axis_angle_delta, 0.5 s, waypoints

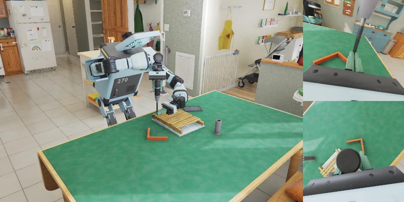R 593 -82 293, 39 -31 -87, -60 -80 1, 36. L 590 -71 123, -4 -99 -14, -100 4 0, 2. Base. Camera 1716 -1017 804, -73 57 -37, 62 78 0

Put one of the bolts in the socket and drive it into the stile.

right position: 0.0 0.0 0.3; rotation: -0.02 -0.06 -1.00 9.4; gripper: 2.6
left position: 0.0 0.0 0.0; rotation: 0.74 -0.55 -0.39 0.2; gripper: 0.0
base: 0.0 0.0 0.0
